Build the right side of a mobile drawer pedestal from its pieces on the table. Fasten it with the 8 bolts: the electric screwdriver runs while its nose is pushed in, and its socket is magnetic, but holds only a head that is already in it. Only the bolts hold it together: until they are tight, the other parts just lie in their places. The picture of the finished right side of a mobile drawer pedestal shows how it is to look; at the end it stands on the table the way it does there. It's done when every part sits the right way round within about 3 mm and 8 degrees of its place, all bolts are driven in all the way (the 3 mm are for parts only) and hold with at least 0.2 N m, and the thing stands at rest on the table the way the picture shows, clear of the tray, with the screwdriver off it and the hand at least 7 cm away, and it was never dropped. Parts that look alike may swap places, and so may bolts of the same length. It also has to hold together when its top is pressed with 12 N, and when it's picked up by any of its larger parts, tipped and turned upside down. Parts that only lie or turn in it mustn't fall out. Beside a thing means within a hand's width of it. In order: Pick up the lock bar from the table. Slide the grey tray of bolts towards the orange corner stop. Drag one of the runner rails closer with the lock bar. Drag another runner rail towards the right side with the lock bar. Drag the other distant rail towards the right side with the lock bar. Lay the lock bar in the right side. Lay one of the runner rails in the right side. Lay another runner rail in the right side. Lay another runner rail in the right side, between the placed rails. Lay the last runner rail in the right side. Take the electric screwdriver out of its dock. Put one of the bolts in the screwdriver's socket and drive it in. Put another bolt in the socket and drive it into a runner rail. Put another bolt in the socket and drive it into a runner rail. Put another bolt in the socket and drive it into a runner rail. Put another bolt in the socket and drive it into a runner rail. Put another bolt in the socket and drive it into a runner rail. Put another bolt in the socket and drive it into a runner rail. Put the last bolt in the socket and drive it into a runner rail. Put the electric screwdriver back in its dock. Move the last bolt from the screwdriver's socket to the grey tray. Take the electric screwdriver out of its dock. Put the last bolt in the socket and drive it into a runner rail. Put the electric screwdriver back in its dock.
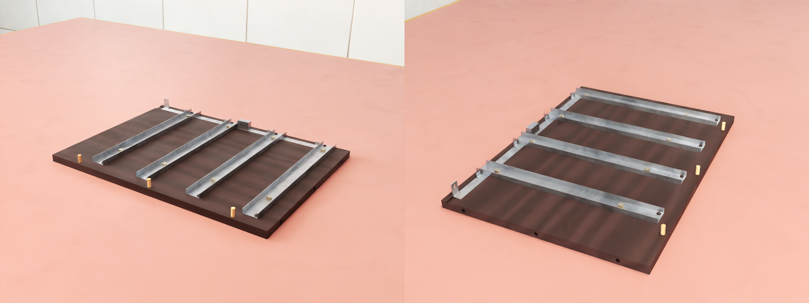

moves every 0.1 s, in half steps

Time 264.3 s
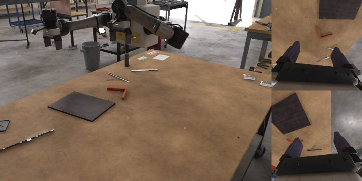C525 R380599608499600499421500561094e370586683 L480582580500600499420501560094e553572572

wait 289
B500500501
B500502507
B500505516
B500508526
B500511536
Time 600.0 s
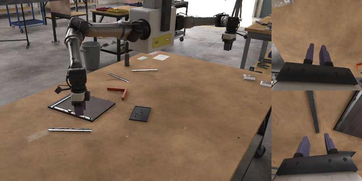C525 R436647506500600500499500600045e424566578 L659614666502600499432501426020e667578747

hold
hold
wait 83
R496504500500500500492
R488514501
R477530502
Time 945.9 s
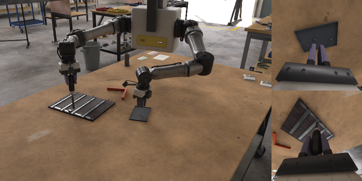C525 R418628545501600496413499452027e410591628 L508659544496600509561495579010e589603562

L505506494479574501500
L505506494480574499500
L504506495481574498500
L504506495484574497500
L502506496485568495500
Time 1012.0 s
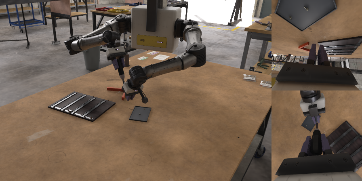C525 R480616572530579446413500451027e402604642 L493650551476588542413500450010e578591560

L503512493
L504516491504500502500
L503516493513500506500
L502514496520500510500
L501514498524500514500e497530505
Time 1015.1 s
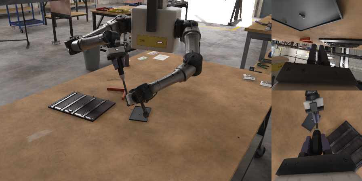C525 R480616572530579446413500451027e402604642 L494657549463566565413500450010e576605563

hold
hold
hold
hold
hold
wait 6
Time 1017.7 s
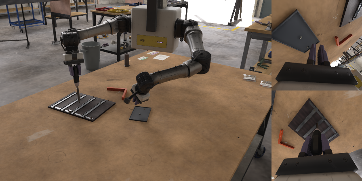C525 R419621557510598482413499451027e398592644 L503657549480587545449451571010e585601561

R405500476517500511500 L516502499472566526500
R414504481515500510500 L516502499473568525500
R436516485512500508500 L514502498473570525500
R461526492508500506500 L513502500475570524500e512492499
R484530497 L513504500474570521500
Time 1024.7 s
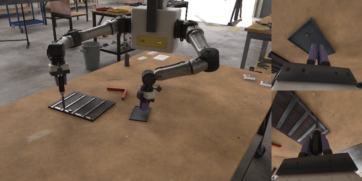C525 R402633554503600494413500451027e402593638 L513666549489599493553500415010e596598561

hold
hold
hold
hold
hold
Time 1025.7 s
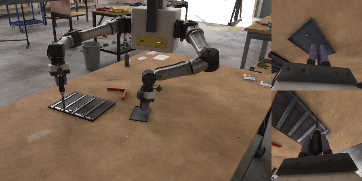C525 R402634554503600494413500451027e402593638 L513666549489599493553500415010e596598561

hold
hold
R502508501
hold
hold
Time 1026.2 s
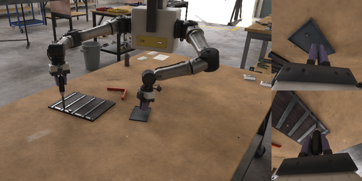C525 R402634554503600494413499451027e401594638 L513666549489599493553500415010e596598561

R500508500
hold
hold
hold
hold
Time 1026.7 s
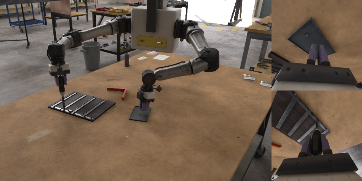C525 R402634554503600494413500451027e402594638 L513666549489599493553500415010e596598561

hold
hold
hold
hold
hold
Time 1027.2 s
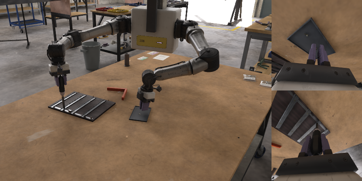C525 R402634554503600494413500451027e402594638 L513666549489599493553500415010e596598561

hold
hold
hold
hold
hold
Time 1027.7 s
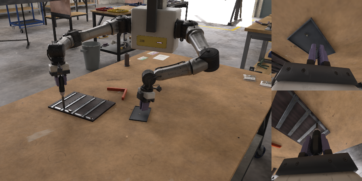C525 R402634554503600494413500451027e402594638 L513666549489599493553500415010e596598561

hold
hold
hold
hold
R500508500
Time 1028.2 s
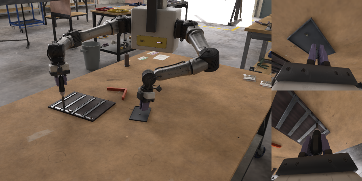C525 R402634554503600494413500451027e402594638 L513666549489599493553500415010e596598561

hold
hold
R500508500
hold
hold
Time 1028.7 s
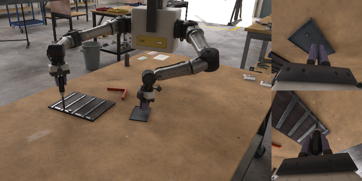C525 R402634554503600494413500451027e402594638 L513666549489599493553500415010e596598561

R500510500
hold
hold
hold
hold
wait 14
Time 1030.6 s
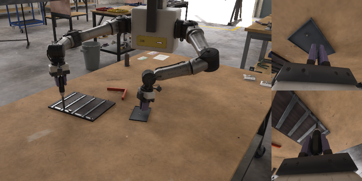C525 R402634554503600494413500451027e402594638 L513666549489599493553500415010e596598561

hold
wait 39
R502504501e499494502 L500502500502502496500
R502500501 L501504498504504491500
R500496500 L501508498510508485500
R500496500498500499500 L501512498513510477500
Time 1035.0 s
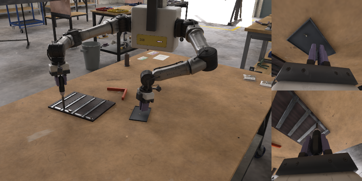C525 R402634554503600494413499451027e402593638 L513667549495600497550500414010e593597561

R497496505493500497500 L500508496513510473500
R491496514488500492500 L498508495513510473500
R484496523479500488500 L498508495510510478500
R480498532474500485500 L499508497509506486500
R479500539470500483500 L501510498504504491500
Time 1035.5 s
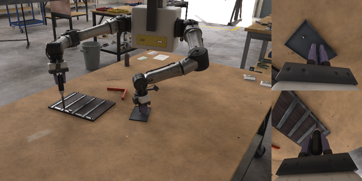C525 R400633557509598482413499451027e395596649 L513669548514599506543499410010e582597561

R477504538470500483500 L501512498
R478506536471500482500 L496512498
R477502533473500482500 L498512499
R482484529476500486500 L498508499
R484464523480502490500
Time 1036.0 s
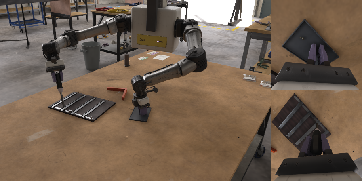C525 R395635567524588458413500451027e388600669 L513672548517598507542499409010e580598561

R489460517487502494500
R496462509493500497500
R500476504
hold
R498498499
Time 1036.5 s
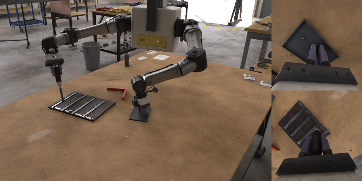C525 R393626570526583451413499451027e387598674 L513672548517598507542500409010e580598561

hold
R500498500
L500504500500500500490
hold
hold
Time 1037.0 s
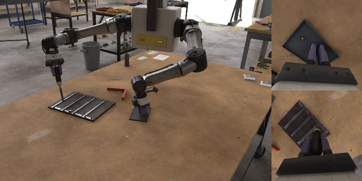C525 R394626570526583451413499451027e387598673 L513672548517598507542500409010e580598561

hold
hold
hold
hold
hold
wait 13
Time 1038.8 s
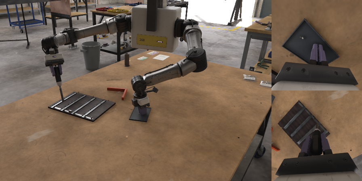C525 R393626570526583451413499451027e387598673 L512672548516598507542500409002e580598561

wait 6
R509498500 L503494499
R525496499498500499500 L502476501
R547492498 L502462501501492498500
R569488500498500499500e496494503 L499458502501482498500
R585486503 L498468504502468496500e503484495
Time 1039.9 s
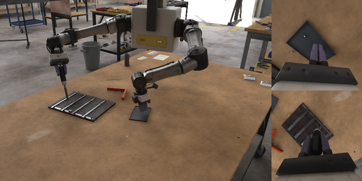C525 R402625570527582450413499452027e387598674 L513666548517598508547499412002e581596560

R593484505497500496500 L498478504503456495500
R597484502 L498486504503442493500
R597488502496498498500 L498488504502432492500
R598488500496498498500 L498490504502426492500
R598486500 L498490504503424490500e504498502
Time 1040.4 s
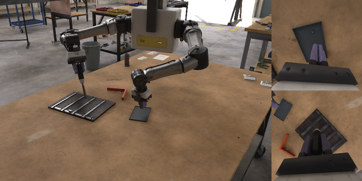C525 R427622570528581448413499451027e387599670 L512661549515597519585497448002e582595560

R599482501496500498500 L497490505503422488500
R597484502496500498500 L494492504504422487500
R596488504497500496500 L494496504505424485500
R594488503 L494494504506424483500e498500499
R595488501496500498500 L494494504507424481500
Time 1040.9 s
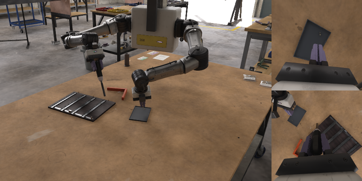C525 R450619571529579446412500452027e392601660 L510660550510595530599487507002e582596560

R598486499 L493494501507424481500
R596484500496498498500e532502438 L492498503508426479500
R590488501 L492500503509426478500
R572492504 L490498502510426476500e496498500
R552492503499500497500 L488496501510426474500
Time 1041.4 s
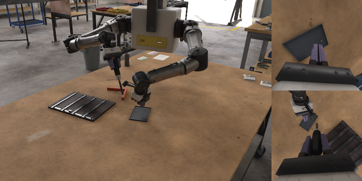C525 R474616571530578445413499451027e400603645 L508659550503591541569468566002e581597560

R526494501 L487496498510428474500
R511498501 L488498501513428473500
L488498501514428471500e496500500
R500500500 L489498499517430470500
L488496497517430470500
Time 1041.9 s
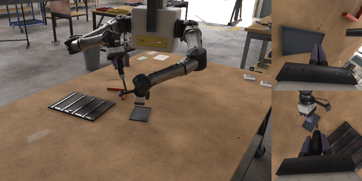C525 R479615571531577445413500451027e402604642 L505658549494586551499448586002e579597560

L488498497517430468500
L487498496518432467500e491496500
L487496496518432467500
L486494493521432466500
L486496493524434465500
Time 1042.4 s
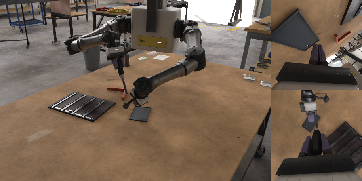C525 R479615571531577445413500451027e402604642 L503658548484580558437446556002e578597561

L484500492524436465500
L484502492525436463500e486500502
L484506492527436462500
L485506490529438463500
L485508490529440463500
